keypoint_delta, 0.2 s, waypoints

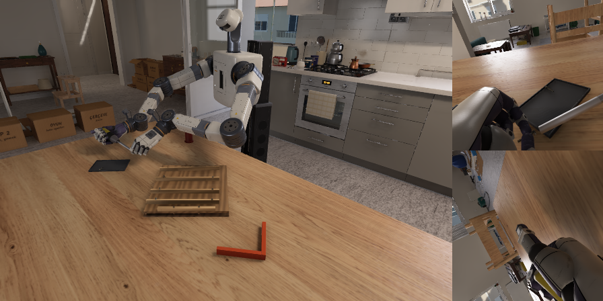R -594 440 1118, -49 -43 -76, -61 79 -5, 0, tips 67 94 80, 21 42 82, 5 40 80, -11 39 78, -29 45 76. L -397 530 1060, -50 87 0, 40 23 89, 0, tips 18 -41 106, 19 -53 107, 6 -46 62, -10 -43 56, -22 -42 51. Base. Camera 564, 1 43 90, 100 -1 0

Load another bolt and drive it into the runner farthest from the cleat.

R500499500500500500500500500t498501501i500499496m500500494r499500494l500500498 L499500501502501504498499496t501488493i502511493m500501501r500500500l500501501 B500500500
